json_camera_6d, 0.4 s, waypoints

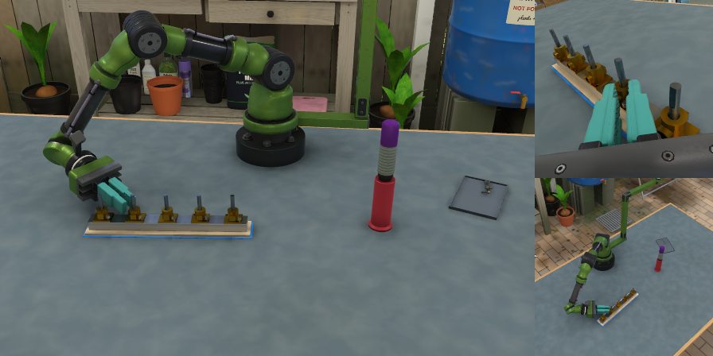R -278 48 1162, 74 50 -45, -65 38 -65, 12. Camera 668, -1 -87 -50
{"arm": {"position": [-0.278, 0.048, 1.162], "rotation": [0.156, -0.780, -0.606, -0.655, 0.378, -0.655], "gripper": 0.012}}

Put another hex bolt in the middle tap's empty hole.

{"arm": {"position": [-0.285, 0.025, 1.160], "rotation": [0.157, -0.780, -0.606, -0.655, 0.378, -0.655], "gripper": 0.024}}
